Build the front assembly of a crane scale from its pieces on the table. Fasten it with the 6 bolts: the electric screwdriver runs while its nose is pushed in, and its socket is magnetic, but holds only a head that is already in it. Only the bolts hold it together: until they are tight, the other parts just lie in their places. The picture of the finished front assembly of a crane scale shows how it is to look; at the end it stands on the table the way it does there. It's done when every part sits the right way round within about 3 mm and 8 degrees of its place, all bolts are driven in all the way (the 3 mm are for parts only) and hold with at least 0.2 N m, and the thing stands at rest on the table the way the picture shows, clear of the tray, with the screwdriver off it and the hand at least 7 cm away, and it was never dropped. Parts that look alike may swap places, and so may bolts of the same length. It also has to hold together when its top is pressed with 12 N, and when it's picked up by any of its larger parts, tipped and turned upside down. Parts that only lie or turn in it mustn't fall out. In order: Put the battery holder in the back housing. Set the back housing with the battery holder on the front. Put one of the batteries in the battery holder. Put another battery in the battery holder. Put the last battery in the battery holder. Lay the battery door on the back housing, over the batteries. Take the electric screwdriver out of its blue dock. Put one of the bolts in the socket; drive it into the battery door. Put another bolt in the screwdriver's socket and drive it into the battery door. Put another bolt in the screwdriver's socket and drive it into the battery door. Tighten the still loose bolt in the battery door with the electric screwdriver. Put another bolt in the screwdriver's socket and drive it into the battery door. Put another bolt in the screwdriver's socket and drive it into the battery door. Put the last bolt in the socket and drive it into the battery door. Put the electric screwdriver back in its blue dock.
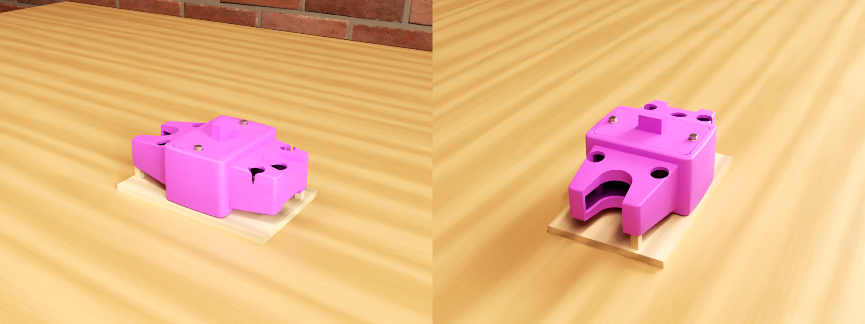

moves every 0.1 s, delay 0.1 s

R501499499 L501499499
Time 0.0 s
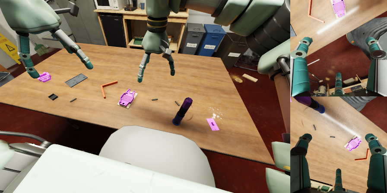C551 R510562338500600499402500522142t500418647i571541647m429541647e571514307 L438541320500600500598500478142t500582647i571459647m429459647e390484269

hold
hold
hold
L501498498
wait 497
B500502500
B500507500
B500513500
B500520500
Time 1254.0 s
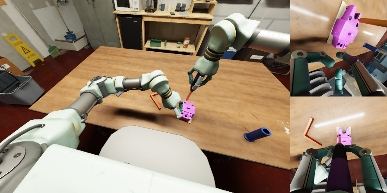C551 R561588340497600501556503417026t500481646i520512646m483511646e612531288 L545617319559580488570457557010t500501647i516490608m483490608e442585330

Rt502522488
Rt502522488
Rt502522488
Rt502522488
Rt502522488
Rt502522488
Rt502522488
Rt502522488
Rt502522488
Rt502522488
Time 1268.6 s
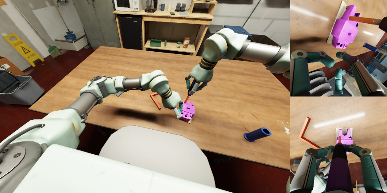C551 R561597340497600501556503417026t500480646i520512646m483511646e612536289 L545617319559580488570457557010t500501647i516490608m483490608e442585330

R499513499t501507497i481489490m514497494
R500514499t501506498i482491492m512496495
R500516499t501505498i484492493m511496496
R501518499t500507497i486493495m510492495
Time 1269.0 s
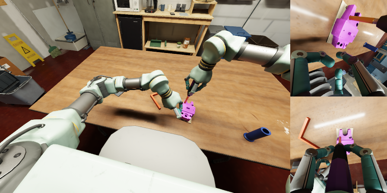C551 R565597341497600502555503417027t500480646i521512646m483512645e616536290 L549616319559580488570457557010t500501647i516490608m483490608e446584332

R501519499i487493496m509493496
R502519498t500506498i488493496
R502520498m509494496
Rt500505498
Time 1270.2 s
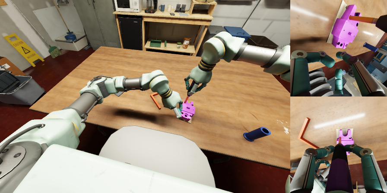C550 R562600342497600502555504417027t500480645i521512646m482511645e614539291 L546618320559580488570457557010t500501647i516490608m483490608e443586333

hold
hold
Rt500509496i484491493m513492494
R501520498t500516493i476486488m521487488
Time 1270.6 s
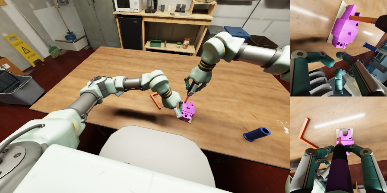C550 R562600342497600502555504417027t500480645i521512646m482511645e614539291 L546618320559580488570457557010t500501647i516490608m483490608e443586333

Rt500518491i473484484m525486485
R501520498t500518491i473484485
hold
R502521498
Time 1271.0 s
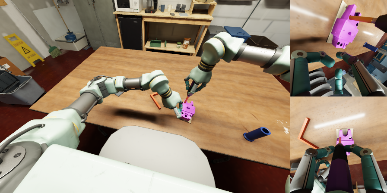C550 R562600342497600502555504417026t500481645i520512645m483510645e614539291 L546618320559580488570457557010t500501647i516490608m483490608e443586333

hold
hold
hold
hold
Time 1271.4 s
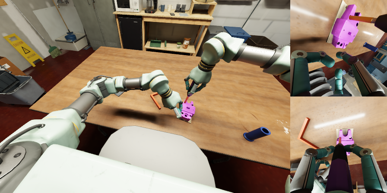C550 R562600343497600502555504417026t500481645i520512645m482510645e614539291 L546618320559580488570457557010t500501647i516490608m483490608e443586333

hold
hold
hold
R501521497
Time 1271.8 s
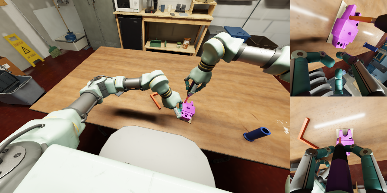C550 R562601343497600502555504417026t500481645i520512645m482510645e614539291 L546618320559580488570457557010t500501647i516490608m483490608e443586333

hold
hold
hold
R502520498
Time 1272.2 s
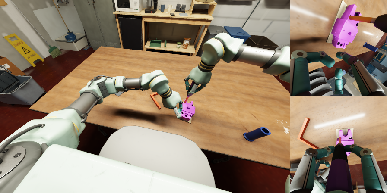C550 R562601342497600502555504417026t500481645i520512645m483510645e614539291 L546618320559580488570457557010t500501647i516490608m483490608e443586333

hold
hold
hold
R501521497
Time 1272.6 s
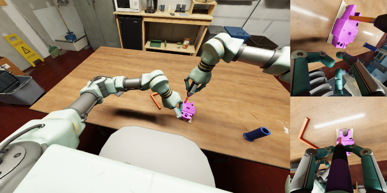C550 R562601343497600502555504417026t500481645i520512645m483510645e614539291 L546618320559580488570457557010t500501647i516490608m483490608e443586333

hold
hold
R502520498
hold
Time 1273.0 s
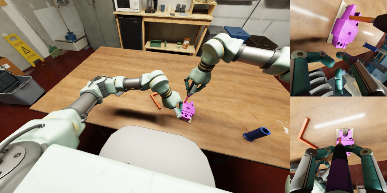C550 R562601342497600502555504417026t500481645i521512645m483511645e614539291 L546618320559580488570457557010t500501647i516490608m483490608e443586333

hold
hold
hold
hold
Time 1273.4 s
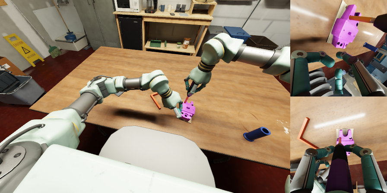C550 R562601343497600502555504417026t500481645i520512645m483510645e614539291 L546618320559580488570457557010t500501647i516490608m483490608e443586333

Re501508501
hold
hold
hold
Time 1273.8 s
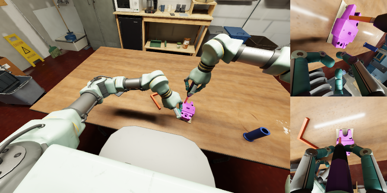C550 R562602343497600502555503417026t500481645i520512645m483510645e614539291 L546618320559580488570457557010t500501647i516490608m483490608e443586333

hold
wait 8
R501516498t500512495i480488490m518490491 L503501500
R501511498t500508497i484491494m513493495 L507503500
R502506498t500506498i488493496m509495497 L511505500
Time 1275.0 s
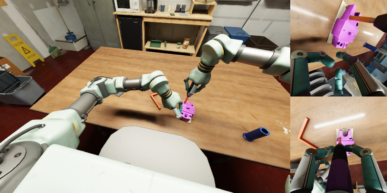C550 R562602342497600502555503417026t500481645i520512645m483510645e614539291 L546619320559580488570457557010t500501647i516490608m483490608e444586333

R502500498t500504499i491494497m507496498 L514505499
R501497497t500503499i493496498m505497498 L515505499
R500495497t500502499i494497498m504498498 L515505499
R499496497t500501500i495497499m503499499 L512506500
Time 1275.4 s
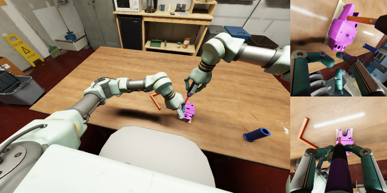C551 R566599341497600501555503417028t500479646i521512646m481510646e617536290 L554619319559580488570457557010t500501647i516490608m483490608e451585331

Ri496498499m503500500 L508507501
Rt500501500m502500500 L504508501
Ri496499499 L502508502
Ri497499499 L500509500
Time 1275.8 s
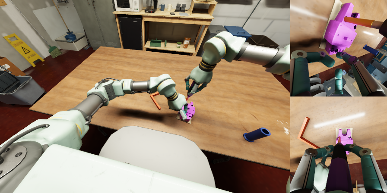C551 R561599340497600501556503417029t500478647i521512647m481510647e613537289 L554623320559580488570457557010t500501647i516490608m483490608e450588329

Rm501500499 L498511499
Rt500501499 L497509498
L498506499
Ri497499499 Lt500499500
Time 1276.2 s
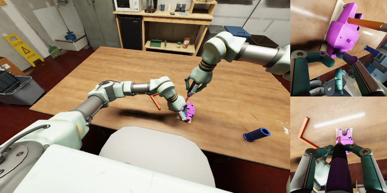C551 R561599340497600501556503417030t500478647i522512647m481510646e613537289 L554626320560579488569456557010t500501647i516490608m483490608e449590328

Rt500501500m501500500
Lt500498499
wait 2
L498505499
Rt500502499i496498499m503499499
Rt500506498i491496497m507497497
Rt500507497i490495496m508496496
R500497499m508496497 Lt500497499
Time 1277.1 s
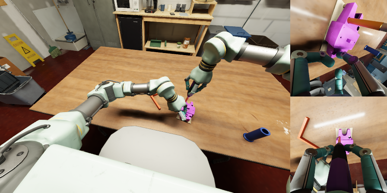C551 R561600341497600501556503417028t500479646i521512647m481510646e613537290 L554626320560579488569456557010t500501647i516490608m483490608e449590328

R500496499
R500493499
R499490498
R499488499
R499488500
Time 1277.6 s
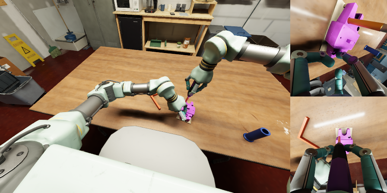C551 R561598340497600501556503417028t500479646i521512647m481510647e613536289 L554626320560579488569456557010t500500646i516490608m483490608e449590328

R501490503
R502492505 Lt500498500
R502494505
Ri491494496
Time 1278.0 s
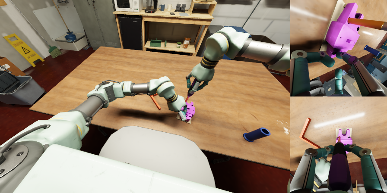C551 R562596341497600501556503417028t500479646i521512647m481510647e612535289 L554626320560579488569456557010t500500647i516490608m483490608e449590328

hold
Lt500498499
hold
hold
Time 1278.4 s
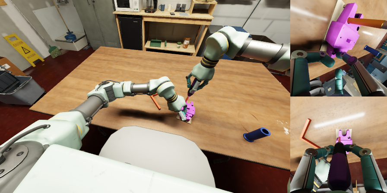C551 R562596342497600501556503417028t500479646i521512647m481510647e612535289 L554626320560579488569456557009t500500647i516490608m483490608e449590328

hold
hold
hold
Lt500498498
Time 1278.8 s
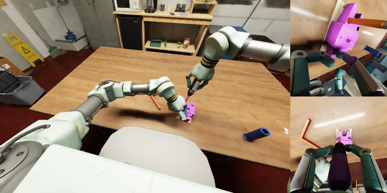C551 R562596342497600501556503417028t500479646i521512647m481510647e612535289 L554626320560579488569456557009t500500647i516490608m483490608e449590328

hold
hold
Lt500497499
hold
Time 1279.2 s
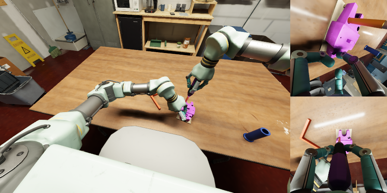C551 R562596342497600501556503417028t500479646i521512647m481510647e612535289 L554626320560579488569456557010t500500647i516490608m483490608e449590328

hold
hold
Lt500497499
Rt500505498
hold
Lt500497499
hold
hold
hold
hold
hold
hold
Rm508497496
hold
hold
Lt500497498
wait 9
Lt500496499
hold
hold
hold
hold
hold
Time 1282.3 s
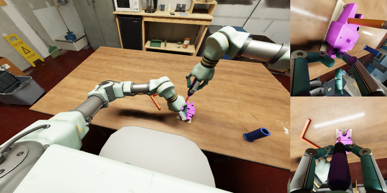C551 R562596342497600501556503417028t500479646i521512647m481510646e612535289 L554626320560579488569456557010t500500647i516490608m483490608e449590328

hold
hold
Lt500497498
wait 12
Lt500497499
hold
hold
hold
hold
hold
hold
hold
hold
hold
hold
hold
Lt500497498
hold
hold
hold
hold
hold
Lt500497499
hold
hold
hold
hold
hold
hold
Rt500506498i489493495m509496496
R498497498
R497498497
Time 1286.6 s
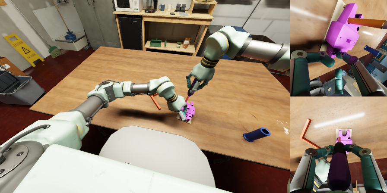C551 R562596342497600501556503417028t500479646i521512647m481510646e612535289 L554626320560579488569456557010t500500647i516490608m483490608e449590328

R496498497
R496498497t500506497
R496497498i489494495 Lt500496499
R497496498
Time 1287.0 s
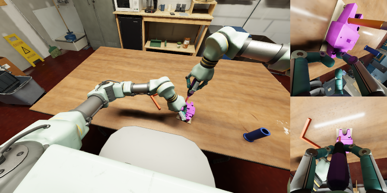C551 R561596341497600501556503417026t500480646i520511646m482509646e612535289 L554626320560579488569456557010t500500647i516490608m483490608e449590328

R500495498t500506498m508496496
R501494498
R501494500i490494495 Lt500497498
R500494501
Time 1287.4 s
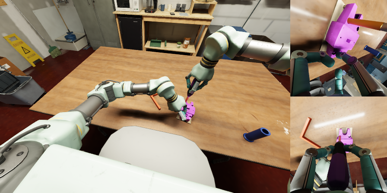C551 R565594341497600501555503417025t500480646i519511646m482509646e616533289 L558624320560579488569456557010t500499647i516490608m483490608e453589329

R498495501
R498495499 Lt500497498
R499495499
R500495499
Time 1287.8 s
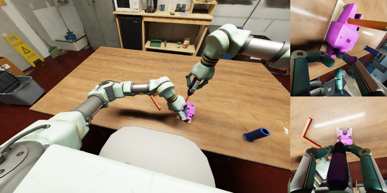C551 R561594341497600501556503417025t500480646i519511646m482508646e612534289 L554626320560579488569456557010t500500647i516490608m483490608e449590328

hold
R500497499
hold
Rm509497497
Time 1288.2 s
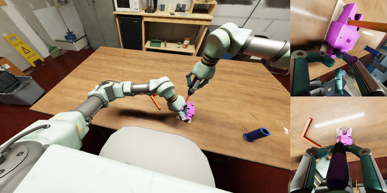C551 R561594341497600501556503417025t500480646i519511646m482508646e612533289 L554626320560579488569456557009t500500647i516490608m483490608e449590328

hold
hold
Rm509497496
hold
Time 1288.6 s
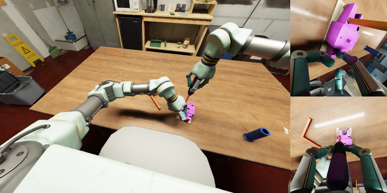C551 R562594341497600501556503417025t500480646i519511646m482509646e612533289 L554626320560579488569456557009t500500647i516490608m483490608e449590328

R499497499
R499494499 Lt500497499
R499491499
R500490501t499506497
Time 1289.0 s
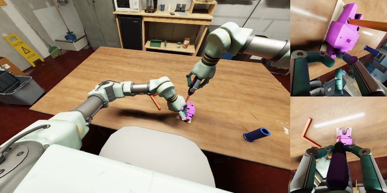C551 R562593341497600501556503417025t500480646i520511646m483509646e612533289 L554626320560579488569456557010t500500647i516490608m483490608e449590328

R500491503t499506497 L498502498
L498493499
R500496501 L497484499
Rt499506498 L495478497t500498499
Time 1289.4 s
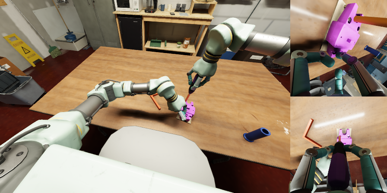C551 R562591342497600501556503417025t500480646i520511646m483509646e611532289 L554625320559580488569457557011t500498646i516490608m483490608e449590328

Rt499506498 L489479496t500502501
Rt499506498 L478481495
L469481497
L467482497
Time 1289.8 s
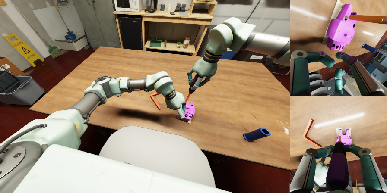C551 R562591342497600501556503417025t500480646i520511646m483509646e611531289 L548618319559580488569457557010t500499647i516490608m483490608e446586330

Rt499506497 L472485498
Rt499506497 L484491498
Rt499506497
Rt499506498i490494496 L499498499
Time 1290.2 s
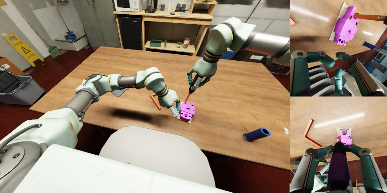C551 R566589342497600501555503417025t500480646i520511646m483509646e616530289 L544612318559580488570457557010t500499647i516490608m483490608e442582332

Rt499506498
Rt499506498
Rm508496496 L499499499
hold
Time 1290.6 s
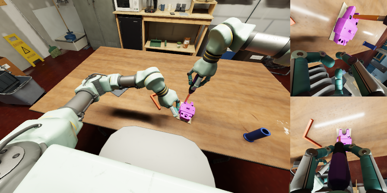C551 R562591342497600501556503417025t500480646i520511647m483509646e611531289 L540613318559580488570457557010t500499647i516490608m483490608e437583331

hold
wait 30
Rm507496497
hold
hold
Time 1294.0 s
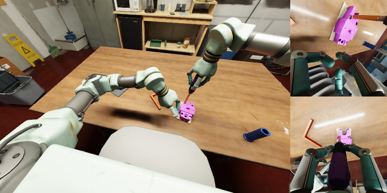C551 R562591342497600501556503417025t500480646i520510647m483508646e611531289 L540613318559580488570457557010t500499647i516490608m483490608e437583331

hold
Ri490494495
Rm508497496
hold
hold
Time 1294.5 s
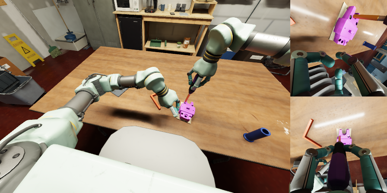C551 R562591342497600501556503417025t500480646i519511647m482508646e611531289 L540613318559580488570457557010t500499647i516490608m483490608e437583331

Rt499507497
Rt499507497m508497497
Rt499507497
hold
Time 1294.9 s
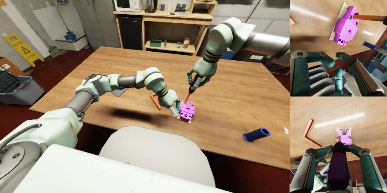C551 R562591342497600501556503417025t500480646i519511647m482508646e611531289 L540613318559580488570457557010t500499647i516490608m483490608e437583331

Rt499506497
Rt499506497
hold
hold
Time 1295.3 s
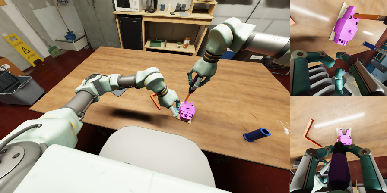C551 R562591342497600501556503417025t500480646i519511647m482508646e611531289 L540613318559580488570457557010t500499647i516490608m483490608e437583331

Rt499506498
Rt499506498
Rt499506498
hold
